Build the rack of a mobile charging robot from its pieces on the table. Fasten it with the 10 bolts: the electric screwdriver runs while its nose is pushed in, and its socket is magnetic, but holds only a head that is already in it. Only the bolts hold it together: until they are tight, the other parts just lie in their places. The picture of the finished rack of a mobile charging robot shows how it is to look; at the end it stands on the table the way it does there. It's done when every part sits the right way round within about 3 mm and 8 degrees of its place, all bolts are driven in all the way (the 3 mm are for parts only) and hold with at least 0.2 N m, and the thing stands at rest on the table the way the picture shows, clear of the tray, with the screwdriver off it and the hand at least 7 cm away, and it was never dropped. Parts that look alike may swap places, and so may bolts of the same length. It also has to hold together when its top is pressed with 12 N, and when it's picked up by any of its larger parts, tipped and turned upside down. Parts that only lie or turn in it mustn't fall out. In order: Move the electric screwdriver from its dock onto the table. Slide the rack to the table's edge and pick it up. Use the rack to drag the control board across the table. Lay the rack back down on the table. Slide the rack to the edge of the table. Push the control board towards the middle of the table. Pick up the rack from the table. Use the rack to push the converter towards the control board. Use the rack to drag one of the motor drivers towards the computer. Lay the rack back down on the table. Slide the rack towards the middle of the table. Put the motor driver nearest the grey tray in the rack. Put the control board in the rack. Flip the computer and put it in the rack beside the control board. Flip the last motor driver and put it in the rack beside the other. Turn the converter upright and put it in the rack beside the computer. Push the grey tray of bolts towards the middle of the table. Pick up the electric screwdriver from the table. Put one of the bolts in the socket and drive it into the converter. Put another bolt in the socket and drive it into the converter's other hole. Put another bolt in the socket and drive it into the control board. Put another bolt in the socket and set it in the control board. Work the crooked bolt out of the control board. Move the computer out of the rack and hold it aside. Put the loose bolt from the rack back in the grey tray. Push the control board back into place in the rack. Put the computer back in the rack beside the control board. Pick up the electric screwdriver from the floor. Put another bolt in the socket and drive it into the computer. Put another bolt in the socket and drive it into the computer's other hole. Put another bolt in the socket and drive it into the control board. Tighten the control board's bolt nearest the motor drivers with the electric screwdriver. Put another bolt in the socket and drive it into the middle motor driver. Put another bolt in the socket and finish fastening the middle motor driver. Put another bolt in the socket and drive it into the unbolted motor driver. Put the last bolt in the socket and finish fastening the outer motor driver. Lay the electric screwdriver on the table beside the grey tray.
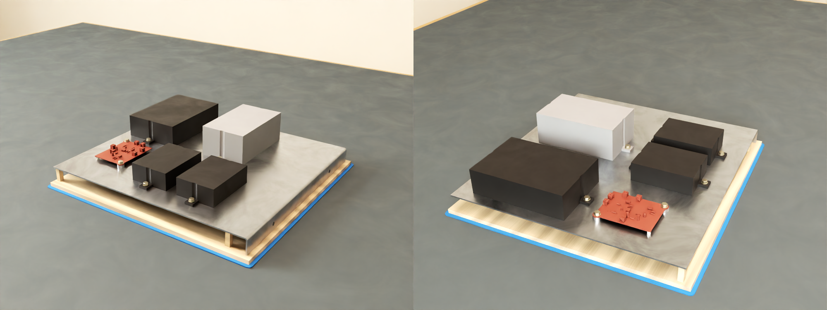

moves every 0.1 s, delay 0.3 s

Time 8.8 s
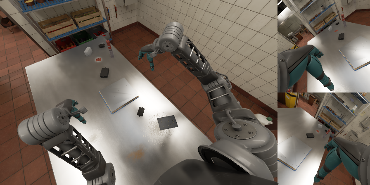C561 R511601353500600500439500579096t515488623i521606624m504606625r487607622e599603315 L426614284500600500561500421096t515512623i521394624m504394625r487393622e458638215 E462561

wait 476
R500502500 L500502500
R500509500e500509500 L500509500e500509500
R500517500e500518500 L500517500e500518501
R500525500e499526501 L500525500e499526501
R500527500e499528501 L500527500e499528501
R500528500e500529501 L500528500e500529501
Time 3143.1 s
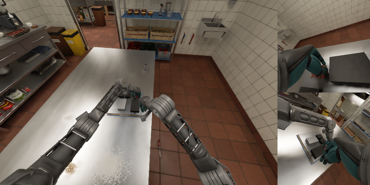C552 R508630316498600499455500590000t514565613i520540621m505538618r490543555e576625240 L497672367504599487406500466003t516466624i516440624m506457570r490459562e433624287 E519552

hold
hold
hold
hold
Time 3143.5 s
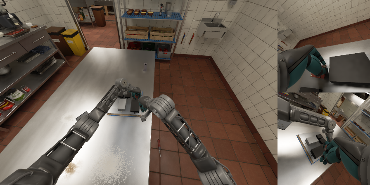C552 R508630316498600499455500590000t514565613i520540620m505538618r490543555e576625240 L497672367504599487406500466003t516466624i516440624m506457570r490459562e433624287 E519552

hold
hold
hold
hold
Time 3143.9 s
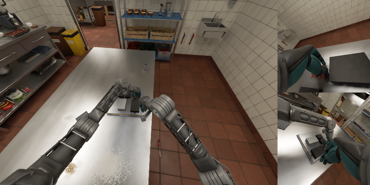C552 R508630316498600499455500590000t514565613i520540621m505538618r490543555e576625240 L497672367504599487406500466003t516466624i516440624m506457570r490459562e433624287 E519552

hold
hold
hold
hold
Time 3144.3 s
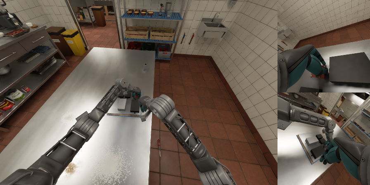C552 R508630316498600499455500590000t514565613i520540620m505538618r490543555e576625240 L497672367504599487406500466003t516466624i516440624m506457570r490459562e433624287 E519552

hold
L500499500
hold
L500498501
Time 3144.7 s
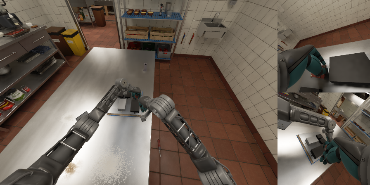C552 R508630316498600499455500590000t514565613i520540621m505538618r490543555e576625240 L497672367504599487406500466003t516466624i516440624m506457570r490459562e433624287 E519552

L501499502
L501500502
hold
L500500501
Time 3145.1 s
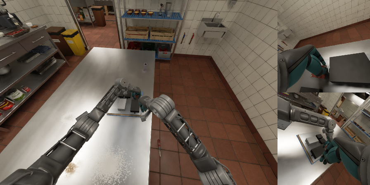C553 R508630316498600499455500590000t514565613i520540621m505538618r490543555e576625240 L497671367504599487406499466003t516466624i516440624m506457570r490459562e433624287 E519552

hold
hold
hold
hold
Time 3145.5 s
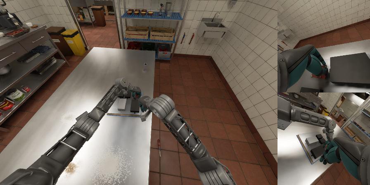C553 R508630316498600499455500590000t514565613i520539620m505538618r490543555e576625240 L497672367504599487406499466003t516466624i516440624m506457570r490459562e434623288 E519552

hold
hold
hold
hold
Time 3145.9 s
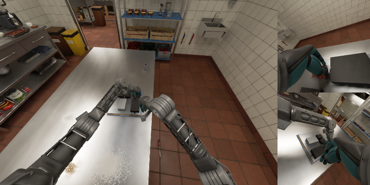C553 R508630316498600499455500590000t514565613i520539620m505538618r490543555e576625240 L498672367504599487406499466003t516466624i516440624m506457570r490459562e434623288 E519552

hold
hold
hold
hold
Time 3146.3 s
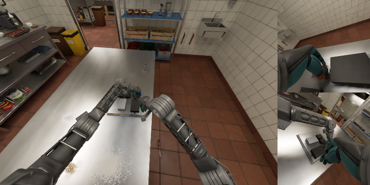C552 R508630316498600499455500590000t514565613i520539620m505537618r490543555e576625240 L497672367504599487406499466003t516466624i516440624m506457570r490459562e434623288 E519552

hold
hold
hold
hold
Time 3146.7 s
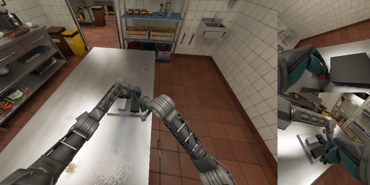C552 R508630316498600499455500590000t514565613i520539620m505538618r490543555e576625240 L497672367504599487406499466003t516466624i516440624m506457570r490459562e434623288 E519552

hold
hold
hold
hold
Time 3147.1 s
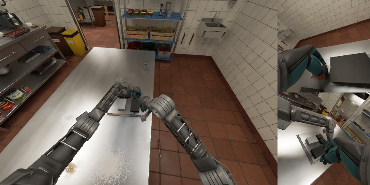C552 R508630316498600499455500590000t514565613i520539620m505538618r490543555e576625240 L497672367504599487406499466003t516466624i516440624m506457570r490459562e434623288 E519552

hold
hold
hold
hold
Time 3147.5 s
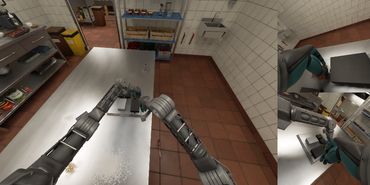C552 R508630316498600499455500590000t514565613i520539620m505538618r490543555e576625240 L497672367504599487406499466003t516466624i516440624m506457570r490459562e434623288 E519552

hold
hold
hold
hold
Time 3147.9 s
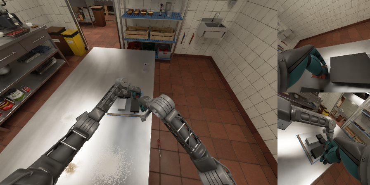C552 R508630316498600499455500590000t514565613i520540621m505538618r490543555e576625240 L497672367504599487406499466003t516466624i516440624m506457570r490459562e434623288 E519552

hold
hold
hold
hold
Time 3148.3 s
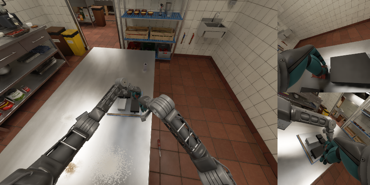C552 R508630316498600499455500590000t514565613i520539620m505538618r490543555e576625240 L497672367504599487406499466003t516466624i516440624m506457570r490459562e434623288 E519552

hold
hold
hold
hold
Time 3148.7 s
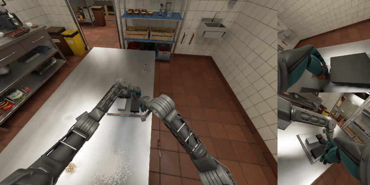C552 R508630316498600499455500590000t514565613i520539620m505538618r490543555e576625240 L497672367504599487406499466003t516466624i516440624m506457570r490459562e434623288 E519552

hold
hold
hold
hold
